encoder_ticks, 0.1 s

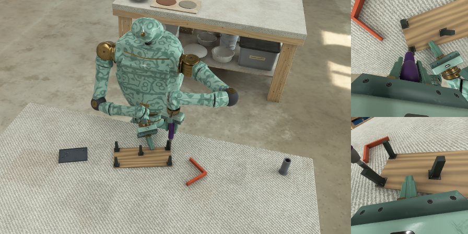R joints 35 9 -75 107 142 73 31, 427 119 22, 70 49 -52, 57 -82 0, 0. L joints 94 56 -82 129 -131 114 22, 405 217 161, 1 0 -100, -21 -98 0, 35. Torso joints 256. Base. Camera 1794 445 1441, -76 -12 -65, -21 98 7
2442,2151,1191,3265,3660,2879,2400,0,3114,2682,1112,3511,557,3349,2302,35,256,0,0,2048

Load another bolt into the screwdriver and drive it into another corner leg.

2443,2150,1191,3259,3668,2881,2398,0,3110,2679,1108,3507,557,3348,2301,25,255,0,0,2048
